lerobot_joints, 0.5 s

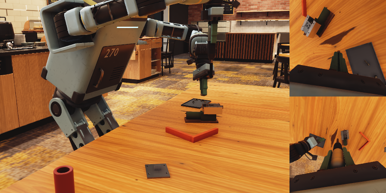R joints 131 -1 -83 66 99 -102 37, 526 51 316, 1 0 -100, 51 -86 1, 32. L joints 106 55 -99 118 -105 49 -63, 470 155 74, 21 -44 -87, -73 53 -44, 3. Torso joints 401. Base. Camera 851 -1086 369, -47 85 -24, 87 49 -1
{"right_j1.pos": 131.0, "right_j2.pos": -0.9, "right_j3.pos": -82.6, "right_j4.pos": 65.7, "right_j5.pos": 99.5, "right_j6.pos": -101.9, "right_j7.pos": 37.5, "right_grip.pos": 29, "left_j1.pos": 106.3, "left_j2.pos": 54.7, "left_j3.pos": -98.6, "left_j4.pos": 118.4, "left_j5.pos": -104.9, "left_j6.pos": 49.2, "left_j7.pos": -62.7, "left_grip.pos": 2, "t1.pos": 401.2, "forward.pos": 0.0, "left.pos": 0.0, "turn_left.pos": 0.0}

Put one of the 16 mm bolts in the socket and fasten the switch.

{"right_j1.pos": 130.8, "right_j2.pos": -0.8, "right_j3.pos": -82.7, "right_j4.pos": 65.7, "right_j5.pos": 99.5, "right_j6.pos": -101.8, "right_j7.pos": 37.4, "right_grip.pos": 0, "left_j1.pos": 91.3, "left_j2.pos": 55.6, "left_j3.pos": -88.8, "left_j4.pos": 115.4, "left_j5.pos": -108.1, "left_j6.pos": 20.9, "left_j7.pos": -33.4, "left_grip.pos": 0, "t1.pos": 402.7, "forward.pos": 0.0, "left.pos": 0.0, "turn_left.pos": 0.0}
